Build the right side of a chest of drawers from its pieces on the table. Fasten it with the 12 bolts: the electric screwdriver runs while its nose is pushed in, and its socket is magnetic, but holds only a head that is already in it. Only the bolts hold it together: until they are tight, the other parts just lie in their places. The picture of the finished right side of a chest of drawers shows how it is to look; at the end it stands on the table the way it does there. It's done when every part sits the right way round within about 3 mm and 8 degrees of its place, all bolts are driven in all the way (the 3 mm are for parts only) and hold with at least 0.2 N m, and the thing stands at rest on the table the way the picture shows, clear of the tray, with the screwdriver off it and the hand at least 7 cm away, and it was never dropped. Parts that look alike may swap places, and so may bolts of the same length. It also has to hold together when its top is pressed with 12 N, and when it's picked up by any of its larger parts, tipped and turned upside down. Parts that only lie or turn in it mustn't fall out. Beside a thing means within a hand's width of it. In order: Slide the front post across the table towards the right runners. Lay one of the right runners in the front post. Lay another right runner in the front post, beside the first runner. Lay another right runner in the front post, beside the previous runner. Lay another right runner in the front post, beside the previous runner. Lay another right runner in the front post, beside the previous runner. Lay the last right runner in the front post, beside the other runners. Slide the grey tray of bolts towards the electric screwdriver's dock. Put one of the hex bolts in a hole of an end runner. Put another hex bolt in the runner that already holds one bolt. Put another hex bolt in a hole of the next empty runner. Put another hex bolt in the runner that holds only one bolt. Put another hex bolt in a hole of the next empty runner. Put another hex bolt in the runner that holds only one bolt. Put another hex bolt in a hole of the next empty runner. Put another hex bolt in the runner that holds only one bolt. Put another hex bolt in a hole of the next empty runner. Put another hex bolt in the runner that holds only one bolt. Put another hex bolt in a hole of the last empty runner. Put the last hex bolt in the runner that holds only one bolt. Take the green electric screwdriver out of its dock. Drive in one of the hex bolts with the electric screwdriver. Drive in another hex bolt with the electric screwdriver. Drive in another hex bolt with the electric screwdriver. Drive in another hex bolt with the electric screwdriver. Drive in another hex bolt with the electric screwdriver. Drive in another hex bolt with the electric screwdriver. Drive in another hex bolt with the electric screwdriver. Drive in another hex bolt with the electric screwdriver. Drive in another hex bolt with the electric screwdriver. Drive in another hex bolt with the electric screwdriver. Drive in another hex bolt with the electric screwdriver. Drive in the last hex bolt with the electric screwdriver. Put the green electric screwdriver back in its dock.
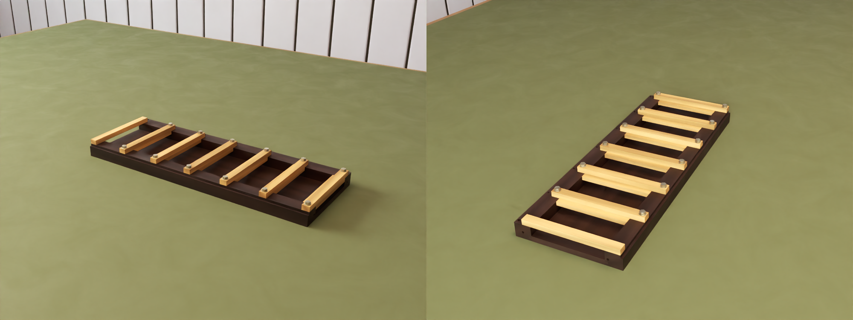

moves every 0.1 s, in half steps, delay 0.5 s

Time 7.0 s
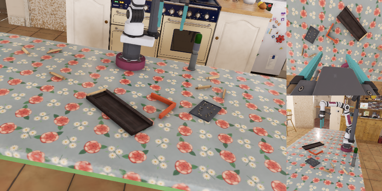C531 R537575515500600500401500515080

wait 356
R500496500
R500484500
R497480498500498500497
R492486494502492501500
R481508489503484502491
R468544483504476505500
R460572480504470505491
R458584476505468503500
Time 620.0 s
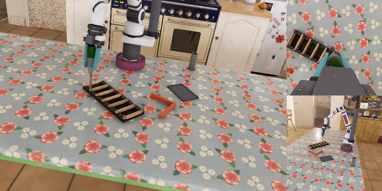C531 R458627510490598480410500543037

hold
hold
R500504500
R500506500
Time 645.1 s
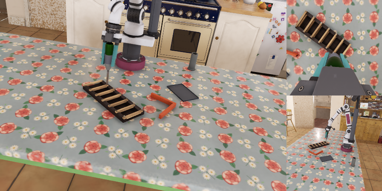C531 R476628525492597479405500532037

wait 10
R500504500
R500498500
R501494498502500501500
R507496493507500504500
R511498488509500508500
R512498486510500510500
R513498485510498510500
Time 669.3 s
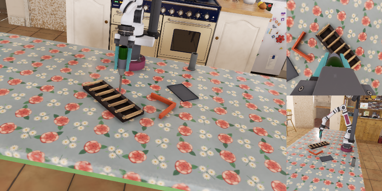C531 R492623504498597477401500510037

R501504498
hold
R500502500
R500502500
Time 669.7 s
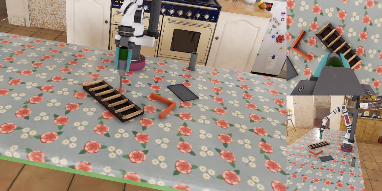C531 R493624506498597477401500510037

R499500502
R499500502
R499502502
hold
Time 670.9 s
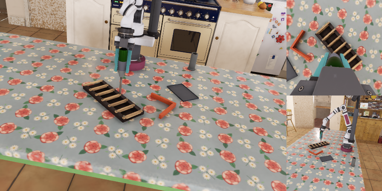C531 R493626506498597477401501510037

hold
hold
hold
hold
hold
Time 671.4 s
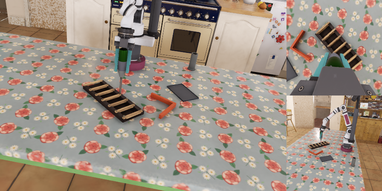C531 R493626506498597477401501510037

hold
R498504503
hold
hold
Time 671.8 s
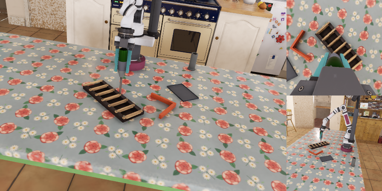C531 R493626506498597477401501510037

hold
hold
hold
hold
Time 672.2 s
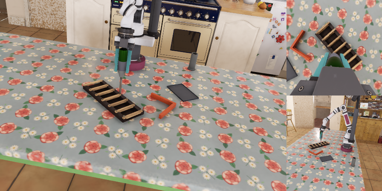C531 R492626506498597476401501510037

hold
hold
hold
hold
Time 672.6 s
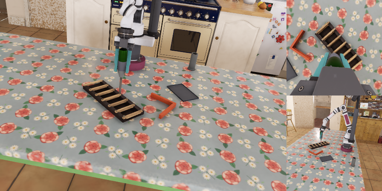C531 R492626506498597477401501510037

hold
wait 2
R499504502
hold
R499504502
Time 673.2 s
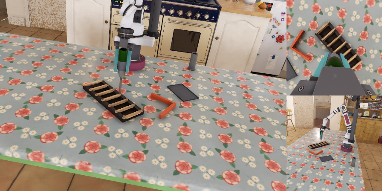C531 R492626506498597477401501510037

hold
R499506502
hold
R499506502
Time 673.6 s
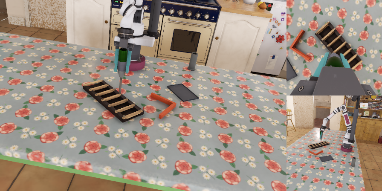C531 R492626506498597477401501510037

hold
hold
hold
hold
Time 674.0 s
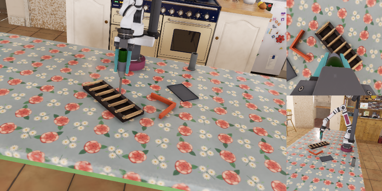C531 R492626506498597477401501510037

hold
hold
hold
hold
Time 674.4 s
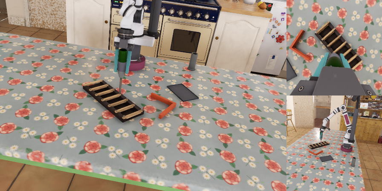C531 R492627506498597477401501510037

hold
hold
hold
hold
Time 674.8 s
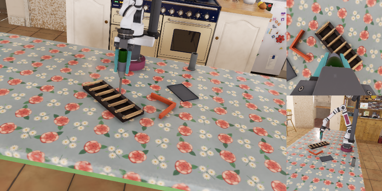C531 R492627506498597477401501510037

hold
hold
hold
hold
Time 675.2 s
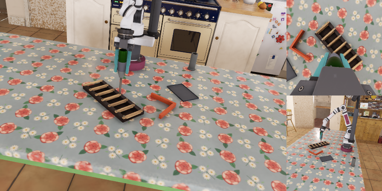C531 R492627506498597477401501510037

hold
hold
hold
hold
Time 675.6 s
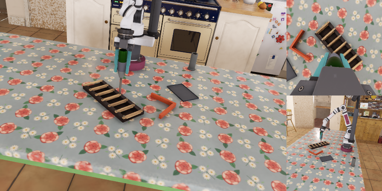C531 R492627506498597477401501510037

hold
R500504500
hold
R500506500
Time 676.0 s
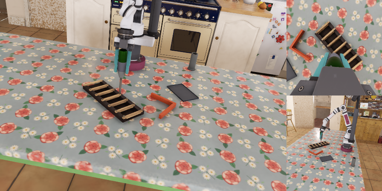C531 R492627506498597477401501510037

hold
R500506500
hold
hold
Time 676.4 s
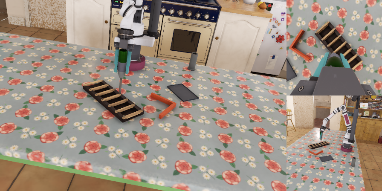C531 R492627506498597477401500510037

hold
hold
hold
R500506500
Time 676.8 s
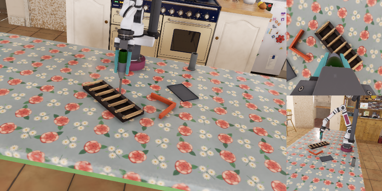C531 R492627506498597477401500510037

hold
hold
hold
hold
